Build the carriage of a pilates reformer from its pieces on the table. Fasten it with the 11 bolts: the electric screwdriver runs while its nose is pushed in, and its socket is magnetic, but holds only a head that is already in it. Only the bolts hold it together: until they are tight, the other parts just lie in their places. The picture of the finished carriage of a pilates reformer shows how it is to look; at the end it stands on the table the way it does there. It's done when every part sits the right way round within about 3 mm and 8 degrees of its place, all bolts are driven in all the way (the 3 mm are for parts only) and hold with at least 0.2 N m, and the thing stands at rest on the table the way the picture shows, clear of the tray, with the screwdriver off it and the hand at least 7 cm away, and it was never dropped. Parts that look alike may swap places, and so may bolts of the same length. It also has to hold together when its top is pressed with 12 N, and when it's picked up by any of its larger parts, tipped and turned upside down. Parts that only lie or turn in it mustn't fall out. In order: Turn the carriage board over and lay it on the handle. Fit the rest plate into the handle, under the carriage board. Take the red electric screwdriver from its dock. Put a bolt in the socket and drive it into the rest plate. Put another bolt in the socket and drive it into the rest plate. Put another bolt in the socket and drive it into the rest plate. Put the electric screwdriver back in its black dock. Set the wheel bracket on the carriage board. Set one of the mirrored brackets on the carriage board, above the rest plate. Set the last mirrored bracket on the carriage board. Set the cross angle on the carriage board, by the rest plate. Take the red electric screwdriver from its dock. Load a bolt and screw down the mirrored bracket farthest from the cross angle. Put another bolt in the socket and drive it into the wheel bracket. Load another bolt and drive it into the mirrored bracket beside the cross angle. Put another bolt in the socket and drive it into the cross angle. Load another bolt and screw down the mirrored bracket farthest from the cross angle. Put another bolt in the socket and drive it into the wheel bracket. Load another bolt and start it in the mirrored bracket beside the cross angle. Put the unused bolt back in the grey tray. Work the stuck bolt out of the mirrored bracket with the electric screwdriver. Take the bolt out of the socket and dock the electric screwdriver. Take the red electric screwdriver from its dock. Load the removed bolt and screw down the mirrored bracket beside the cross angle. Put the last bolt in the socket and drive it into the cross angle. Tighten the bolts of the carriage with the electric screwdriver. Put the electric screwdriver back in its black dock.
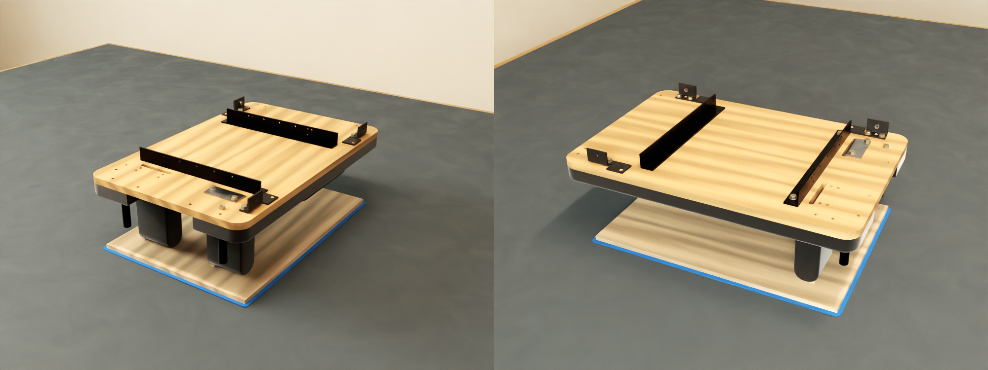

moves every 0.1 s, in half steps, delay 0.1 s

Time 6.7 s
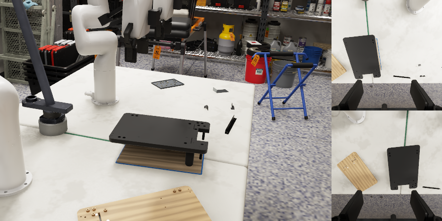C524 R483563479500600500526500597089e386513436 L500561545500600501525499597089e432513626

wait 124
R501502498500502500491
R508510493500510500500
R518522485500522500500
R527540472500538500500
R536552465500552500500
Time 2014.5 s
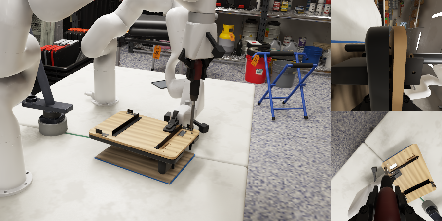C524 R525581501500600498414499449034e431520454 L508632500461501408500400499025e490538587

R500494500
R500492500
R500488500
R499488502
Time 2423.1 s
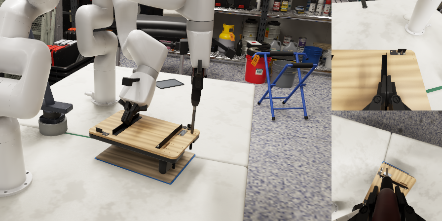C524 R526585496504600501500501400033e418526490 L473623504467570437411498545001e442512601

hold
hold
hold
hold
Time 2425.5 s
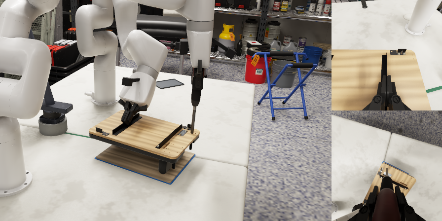C524 R526585496504600500500500400033e418526490 L473623504467570437411498545001e442512601

hold
hold
hold
hold
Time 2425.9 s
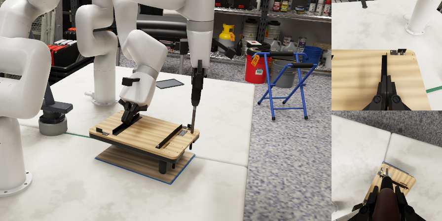C524 R526585496504600500500500400033e418526490 L473623504467570437411498545001e442512601

hold
hold
hold
hold
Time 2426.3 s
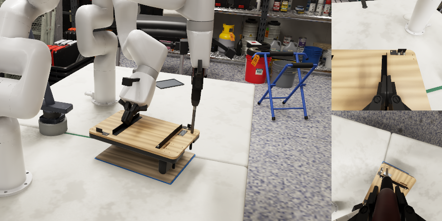C524 R526585496504600500500500400033e418526490 L473623504467570437411498545001e442512601

hold
hold
hold
hold
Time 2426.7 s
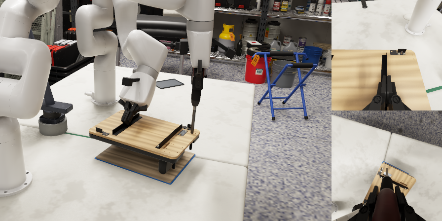C524 R526585496504600500500500400033e418526490 L473623504467570437411498545001e442512601

hold
hold
hold
hold
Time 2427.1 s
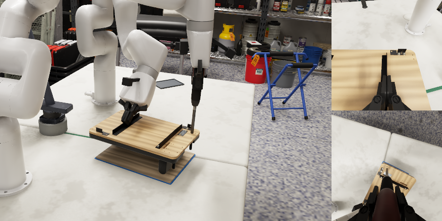C524 R526585496504600500500500400033e418526490 L473623504467570437411498545001e442512601

R500502500
R500506500e501496494
R497510501 L502500501
R497514501 L502502501
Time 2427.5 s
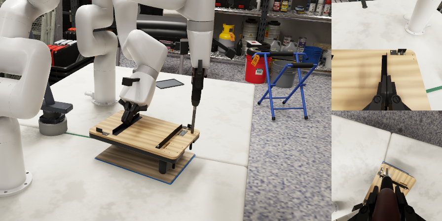C524 R526585496504600500500500400033e418525489 L473623504467570437411498545001e442512601

L502504501
R499512502
hold
R497512501
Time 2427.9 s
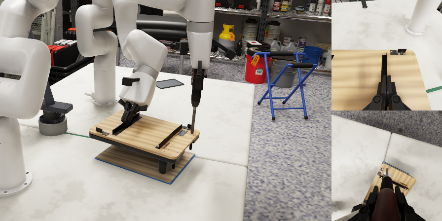C524 R526586496504600500501500400033e418526489 L473623504467570437411498545001e442512602

R497512501
hold
hold
R497510501
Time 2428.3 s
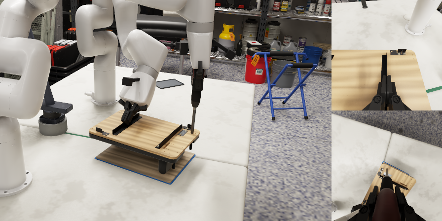C524 R526586496504600501501501400033e418525489 L473623504467570437411498545001e442512602

R497506501
R499502502 L502504501
R499500502
R499500502 L502502501
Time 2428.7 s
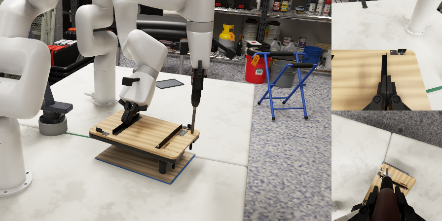C524 R526585496503600500500500400033e418526489 L473623504467570437411498545001e442512602

R497500501
R497498501
hold
R499496502
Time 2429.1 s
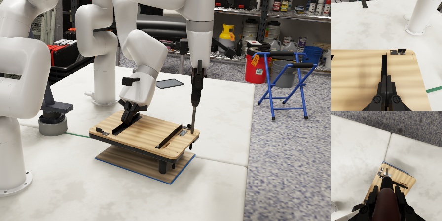C524 R526585496504600500500500400033e417525489 L473623504467570437410498545001e442512602

hold
hold
hold
hold
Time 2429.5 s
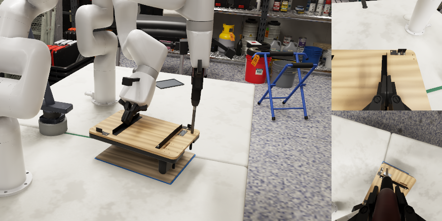C524 R526585496504600500500500400033e418525489 L473623504467570437411498545001e442512602

hold
hold
R498496499
hold
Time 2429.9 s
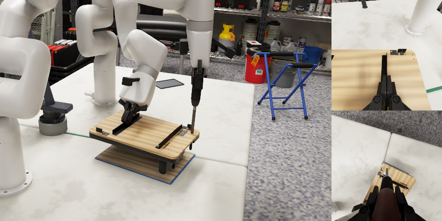C524 R526585496504600500500500400033e418525489 L473623504467570437410498545001e442512602

hold
hold
hold
hold
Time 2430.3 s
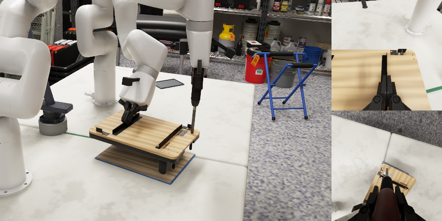C524 R526585496504600500500500400033e417525489 L473623504467570437411498545001e442512602

hold
hold
hold
hold
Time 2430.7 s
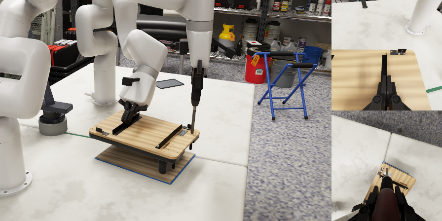C524 R526585496504600500500500400033e417525489 L473623504467570437411498545001e442512602

hold
hold
hold
hold
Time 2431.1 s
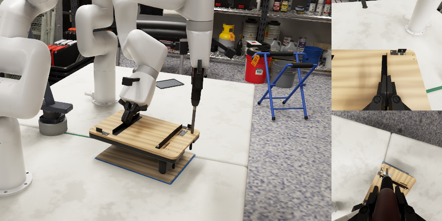C524 R526585496504600500500500400033e417525489 L473623504467570437411498545001e442512602

hold
hold
hold
hold
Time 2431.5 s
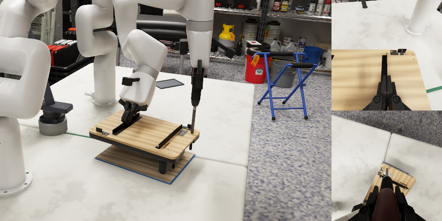C524 R526585496504600500500500400033e417525489 L473623504467570437411498545001e442512602

hold
hold
hold
hold
